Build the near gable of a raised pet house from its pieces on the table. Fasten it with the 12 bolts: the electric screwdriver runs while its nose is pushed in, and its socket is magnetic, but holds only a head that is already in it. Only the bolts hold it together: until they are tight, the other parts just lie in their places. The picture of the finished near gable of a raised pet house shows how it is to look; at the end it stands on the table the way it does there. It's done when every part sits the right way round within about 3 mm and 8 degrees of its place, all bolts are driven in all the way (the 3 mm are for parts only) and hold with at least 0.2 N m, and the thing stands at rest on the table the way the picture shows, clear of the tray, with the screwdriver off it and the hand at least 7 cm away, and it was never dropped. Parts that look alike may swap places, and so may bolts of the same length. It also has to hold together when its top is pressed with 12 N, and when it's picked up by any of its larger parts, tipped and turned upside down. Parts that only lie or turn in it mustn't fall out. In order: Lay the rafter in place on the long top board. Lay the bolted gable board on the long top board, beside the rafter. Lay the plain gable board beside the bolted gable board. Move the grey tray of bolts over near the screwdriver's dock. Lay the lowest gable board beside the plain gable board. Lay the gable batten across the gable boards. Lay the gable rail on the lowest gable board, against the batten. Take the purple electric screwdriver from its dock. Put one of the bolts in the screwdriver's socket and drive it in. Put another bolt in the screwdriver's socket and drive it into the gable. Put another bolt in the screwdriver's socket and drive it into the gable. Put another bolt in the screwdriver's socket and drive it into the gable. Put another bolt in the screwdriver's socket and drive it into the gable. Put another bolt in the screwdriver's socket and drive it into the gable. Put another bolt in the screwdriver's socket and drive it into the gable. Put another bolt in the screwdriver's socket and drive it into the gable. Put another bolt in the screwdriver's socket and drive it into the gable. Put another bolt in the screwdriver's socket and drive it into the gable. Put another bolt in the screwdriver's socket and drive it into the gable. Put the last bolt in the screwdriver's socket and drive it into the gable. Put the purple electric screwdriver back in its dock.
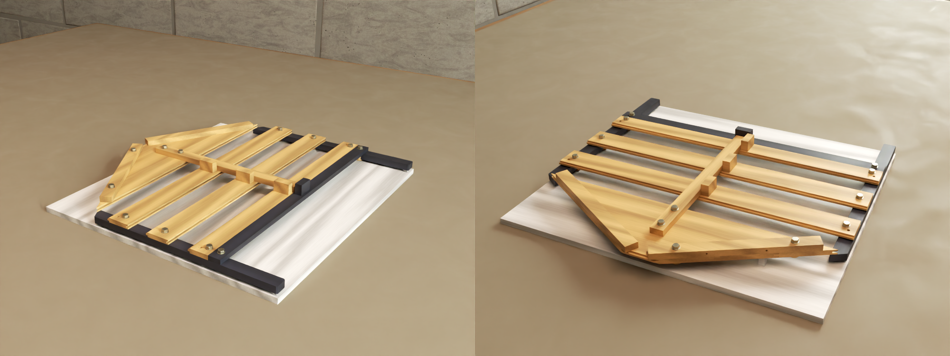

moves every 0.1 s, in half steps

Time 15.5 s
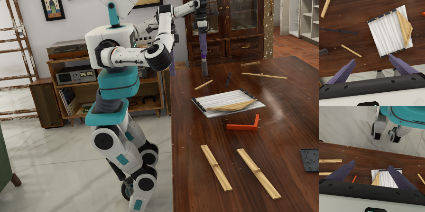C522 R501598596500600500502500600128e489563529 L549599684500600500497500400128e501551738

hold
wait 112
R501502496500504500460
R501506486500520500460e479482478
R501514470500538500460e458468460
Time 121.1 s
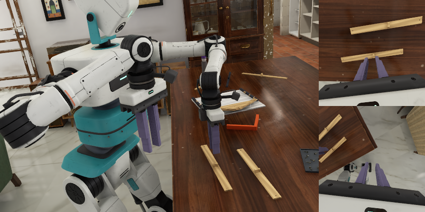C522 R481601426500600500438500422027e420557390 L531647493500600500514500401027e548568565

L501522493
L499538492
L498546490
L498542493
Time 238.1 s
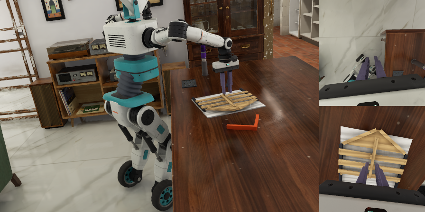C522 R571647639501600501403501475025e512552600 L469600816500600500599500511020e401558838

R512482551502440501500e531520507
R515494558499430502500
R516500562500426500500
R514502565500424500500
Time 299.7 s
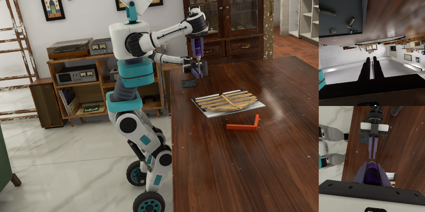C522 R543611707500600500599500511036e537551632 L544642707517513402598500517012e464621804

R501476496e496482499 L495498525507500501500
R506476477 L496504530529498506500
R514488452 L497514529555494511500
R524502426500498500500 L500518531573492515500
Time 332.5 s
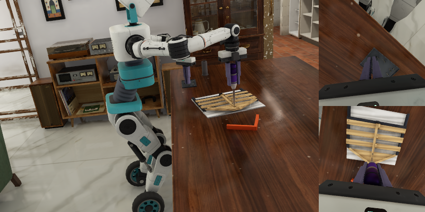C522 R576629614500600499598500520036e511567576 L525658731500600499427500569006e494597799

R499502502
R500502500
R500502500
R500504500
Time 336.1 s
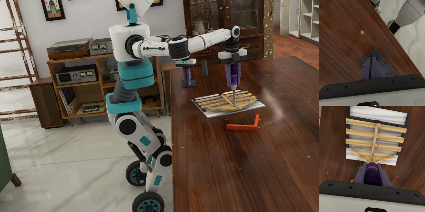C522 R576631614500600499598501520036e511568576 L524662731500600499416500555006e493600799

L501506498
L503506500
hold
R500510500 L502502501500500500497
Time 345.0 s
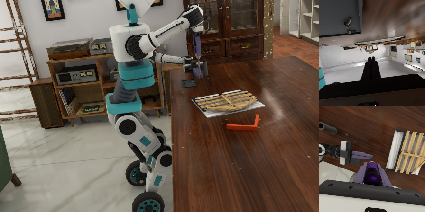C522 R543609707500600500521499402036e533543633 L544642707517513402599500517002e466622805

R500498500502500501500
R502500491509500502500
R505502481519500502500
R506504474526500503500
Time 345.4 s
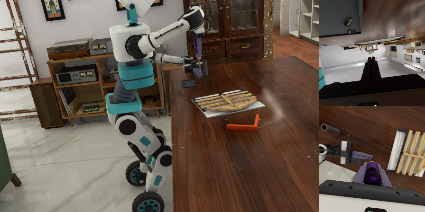C522 R544609704499600509521509403036e534545626 L544642707517513402599500517002e466622805

R506506471529500506500
R506510471531500507500
R507510472529500506500
R506508479520500504500
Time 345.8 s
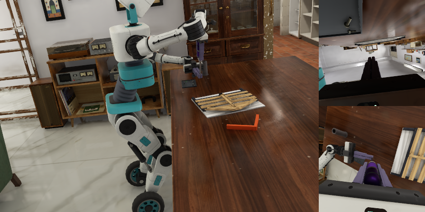C522 R545612698495595531520531407036e531554606 L544642707517513402599500517002e466622805

R503506490510500503500
R500506497
R500506500
hold
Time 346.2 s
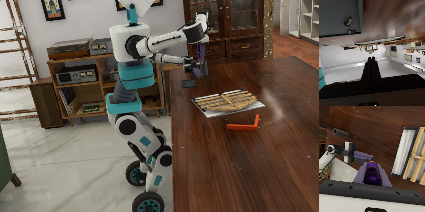C522 R545613698494594533520534408036e530557603 L544642707517513402599500517002e466622805

R499502502
R497500503
R496500505
R497498510491500498500
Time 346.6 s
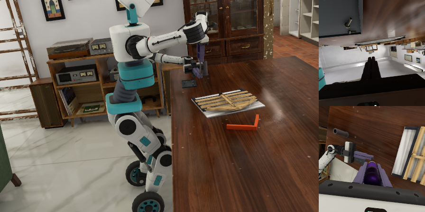C522 R545614698494594533520533408036e530557603 L544642707517514402599500517002e466622805

R496494517483498496500
R495494525475492493500
R493494528471484492500
R494494526472466490500
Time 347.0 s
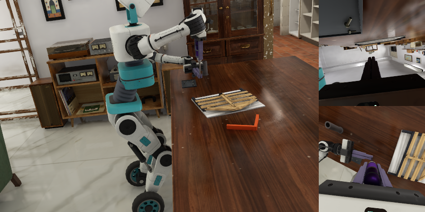C522 R544612704498599512531512406036e534550619 L544642707517513402599500517002e466622805

R495496525476446491500e507478578
R497498516484432492500
R500498510491422495500
R500498503496418499500
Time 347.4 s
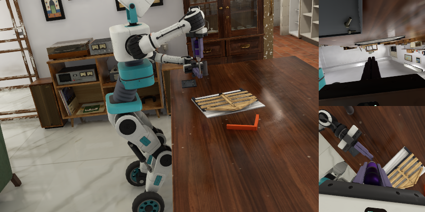C522 R544612707500600499575500434036e535548632 L544642707517513402599500517002e466622805

R502498501500418500500
R500498500500422500500
R501498498502426501500
R503498500502434501500
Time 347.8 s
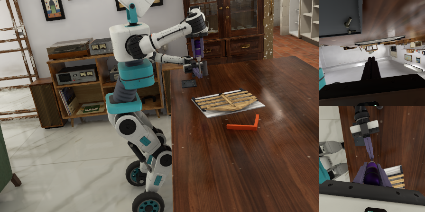C522 R544612707500600500599500486036e536551632 L544642707517513402599500517001e466622805

R502498501500444500500
R499496502500462500500
R500496500501480498500
hold
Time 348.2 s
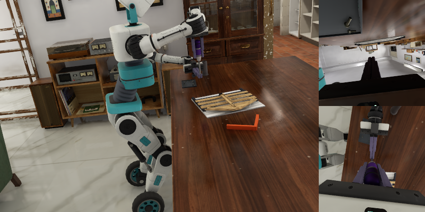C522 R544612707501600500599499511036e537552632 L544642707517513402599500517001e466622805

hold
hold
R499496502500500500500
hold
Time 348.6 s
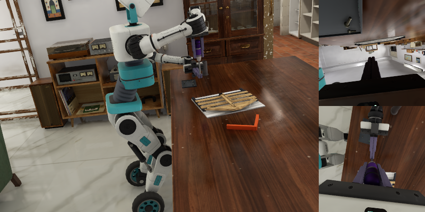C522 R544612707500600499599500511036e537553632 L544642707517513402599500517001e466622805

hold
hold
L500500500
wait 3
R500498500 L500500500500500500514
L500500500500500500511
hold
hold
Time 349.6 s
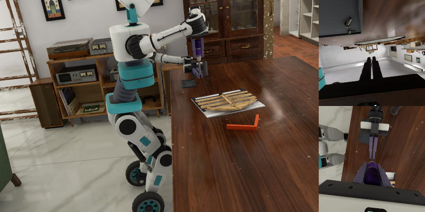C522 R544612707500600500599500511036e537552632 L544642707517513402599500517015e466622805

R500498500
hold
R500494500 L499500502
R498484499500502500500 L497500516504500501500
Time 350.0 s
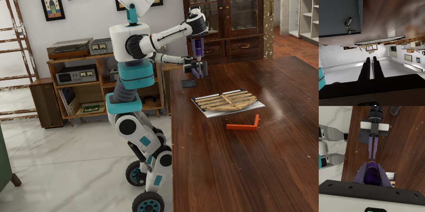C522 R544612707500600500599500511036e537552632 L544642707517513402599500517012e466622805

R498476493500506500500 L496502527514498501500
R494482479500520500500e495482478 L498508532541496507500
R489494463500536500500 L498516532564492513500
R486506447500548500500 L499516536574488517500
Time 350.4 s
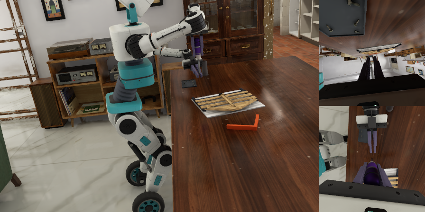C522 R543609703501600500600499495036e536550628 L543643713518541411598500520012e468608814

R484512438500558500500 L498516537576486521496
R483512432499564502500 L500516544572474522500
R482512431499566502500 L499514548564460523500
R482512431499566502500 L496510549548442523500
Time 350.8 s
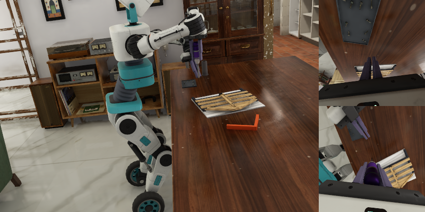C522 R539612688500600500587500451036e533550613 L543647722521583448592501539006e480588815

R483514429500566500500 L494508549536426522500
R483514429500568500500e467502429 L489508548525414520500
R481514428499568502500 L486508545516404518500
R479514431499566502500 L482508545509400518500
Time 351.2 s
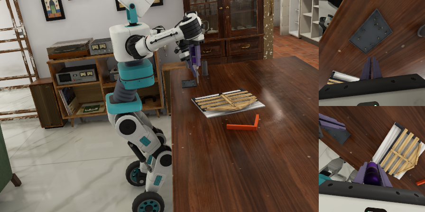C522 R535615672500600500551500414036e526551598 L541649733529594482551501586006e486584811

R479512431499566502500 L479506545506400518500
R482512431499568502500 L477506544502400520500
R484514431499566502500 L478506539499398520500
R487520443499556502500e458514450 L477508538495398519500
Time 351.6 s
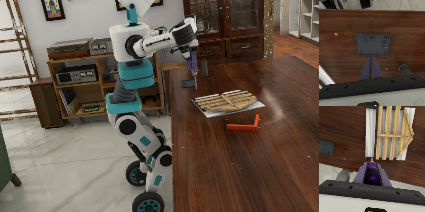C522 R531619657500600500503500400036e516555583 L536650743520598504477501597006e490586808

R491522457498542499500 L475508537493400518500
R495526475498524499500 L475508537490402515500e486506511
R495530491499510502500 L478508534487402513500
R496520499 L480512528487414510500
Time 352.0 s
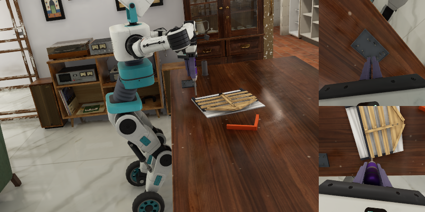C522 R530625650500600500482500402036e512558578 L530652750504600505417501555006e487588810

R500506500 L485518521489432507500
L491526511493460502500
L497534503497482500500
L500524500
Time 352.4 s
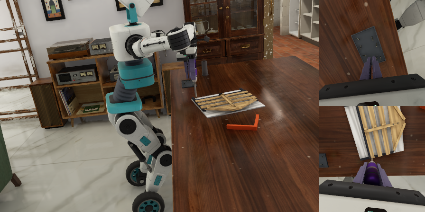C522 R530626650500600500482500402036e512558578 L528657753500600500403500524006e482592812

hold
hold
hold
L500500500
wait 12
R504502501
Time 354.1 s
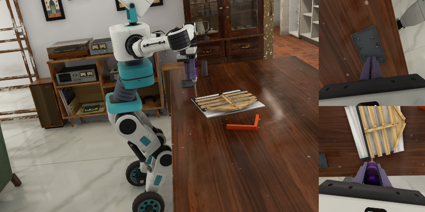C522 R530626650500600500482500402036e512558578 L528658753500600500403500523006e482592812

R507506501
R504508501
R502506501501502498500
R502506501
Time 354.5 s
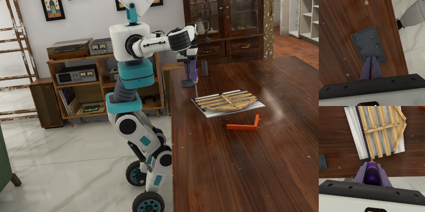C522 R531628651500600500481500402036e512559578 L528658753500600500403500523006e482592812

R500504500
R498504499
hold
R500502500
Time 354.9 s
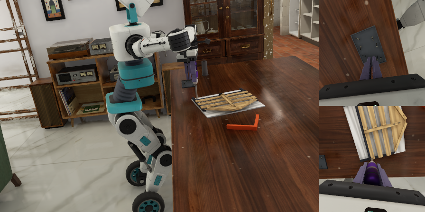C522 R531629650500600500481500402036e512560578 L528658753500600500403500523006e482592812

R500498500
hold
hold
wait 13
R501498498
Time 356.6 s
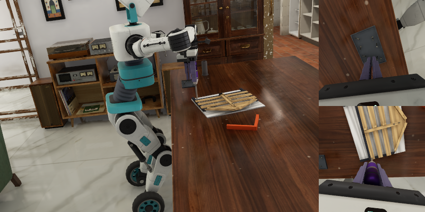C522 R531629650500600500481500402036e512560578 L528658753500600500403500523006e482592812

hold
R501500498
hold
R500500500
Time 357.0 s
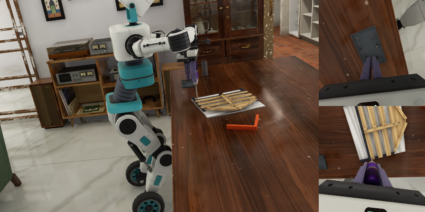C522 R531630650500600500481500402036e512560578 L528658753500600500403500523006e482592812

hold
R499498502
hold
hold
hold
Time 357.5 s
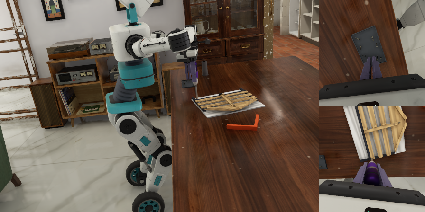C522 R531630650500600500481500402036e512560578 L528658753500600500403500523006e482592812

R500498500e507528501
hold
R500500500500500500500
hold
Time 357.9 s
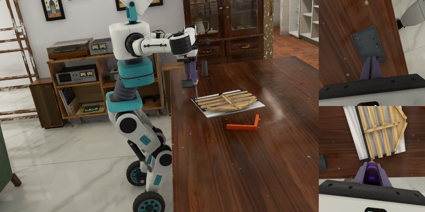C522 R531630650500600500481500402036e513563578 L528658753500600500403500523006e482591812

R500502500
R500506500
R500506500
R499502502
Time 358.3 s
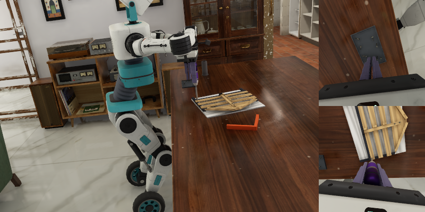C522 R531631650500600500481500402036e513564578 L528658753500600500403500524006e482591812

R499502502
R499502502
R499500502
R499500504
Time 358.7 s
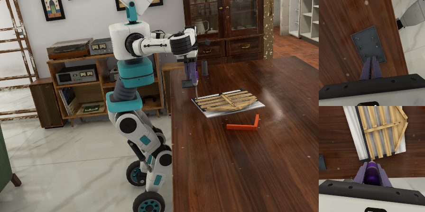C522 R531631651500600500481500402036e513564578 L528658753500600500403500523006e482591812

R499500502
R500500497
R501500496
R502500494
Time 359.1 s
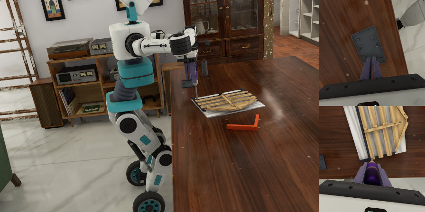C522 R531631651500600501481500402036e513564578 L528658753500600500403500523006e482591812

hold
R500500500
R500500503
R501500506
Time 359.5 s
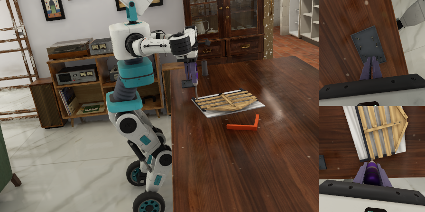C522 R531631650500600500481500402036e513564578 L528658753500600500403500523006e482591812

hold
R500500500
hold
hold
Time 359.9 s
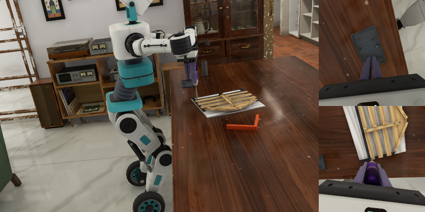C522 R531631650500600500481500402036e513564578 L528658753500600500403500523006e482591812

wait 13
R500500503
R501500506
hold
hold
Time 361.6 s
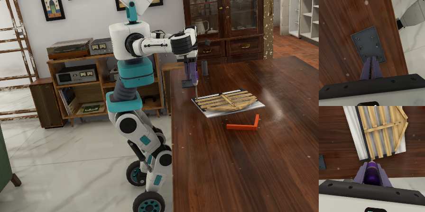C522 R531631651500600499481499402036e514564579 L528658753500600500403500523006e482591812

R500500500
R500498497
R502500494
hold
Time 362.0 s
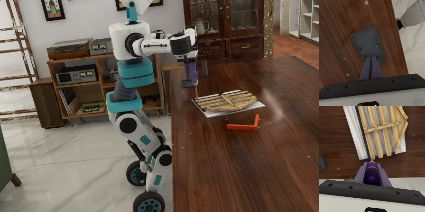C522 R531631650500600500481500402036e513564578 L528658753500600500403500523006e482591812

hold
R502500501
R501500506
R501500506
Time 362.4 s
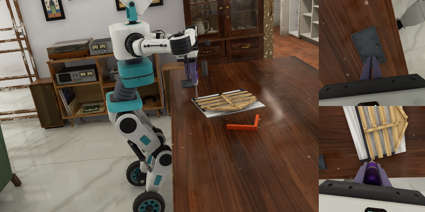C522 R531631651499600500481500402036e514564578 L528658753500600500403500523006e482591812

R500500503
R500500500
hold
R500500500
